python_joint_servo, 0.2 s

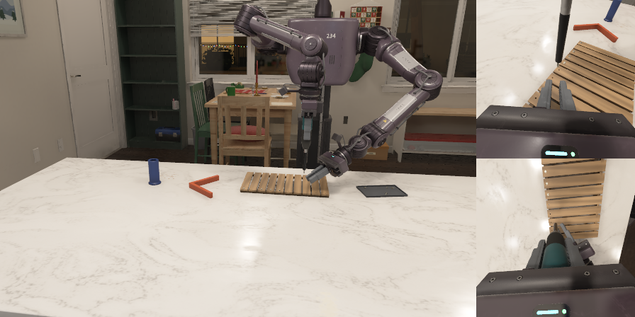R joints 105 12 -116 81 -69 18 69, 529 -50 975, 0 -1 -100, -100 0 0, 33. L joints 53 36 -102 85 5 3 -122, 516 -26 815, 42 -78 -47, -88 -47 1, 12. Torso joints 778. Base. Camera 1772 -85 1273, -94 -15 -30, -16 99 0
right.servo_j([1.835, 0.216, -2.031, 1.418, -1.213, 0.307, 1.200])
right.gripper.move(0.033)
left.servo_j([0.921, 0.630, -1.786, 1.481, 0.093, 0.050, -2.122])
left.gripper.move(0.012)
torso.move(0.778)
base.move(0.000, 0.000, 0.000)

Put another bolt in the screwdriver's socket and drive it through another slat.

right.servo_j([1.819, 0.248, -2.050, 1.415, -1.195, 0.292, 1.167])
right.gripper.move(0.000)
left.servo_j([0.987, 0.575, -1.790, 1.488, -0.080, -0.103, -2.053])
base.move(0.000, 0.000, 0.001)
